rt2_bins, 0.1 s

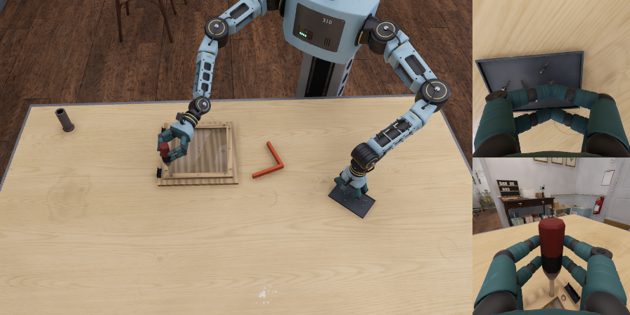R 798 -196 926, 98 9 -16, 9 -100 1, 25, tips 19 -20 131, 19 22 131, -19 22 130, -19 -20 130. L 471 384 775, 0 0 -100, -18 -98 0, 0, tips 19 5 108, 19 -5 108, -19 -6 108, -19 5 108. Base. Camera 1314 446 1995, -49 -33 -81, -57 82 1

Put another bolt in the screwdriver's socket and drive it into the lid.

0 128 128 130 128 128 128 231 128 128 128 128 128 128 128 128 128 128 128 128 128 128 130 128 128 128 255 128 128 128 128 128 128 128 128 128 128 128 128 128 128 128
